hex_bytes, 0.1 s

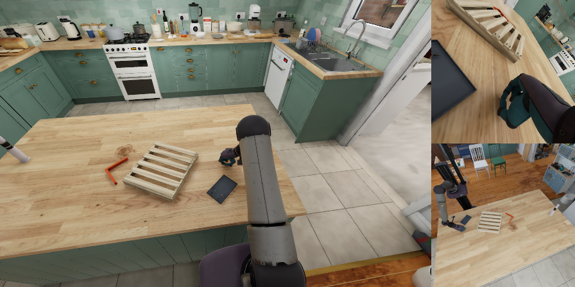R 62 799 612, -3 100 1, -94 -3 34, 0, tips 18 39 106, 19 52 108, 7 44 67, -10 42 60, -21 40 55. Base. Camera 807, 0 71 70, 100 0 0

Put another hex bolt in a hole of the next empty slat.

7FB801825800800800FFF800800800800800800800800800800800800800800800800800800
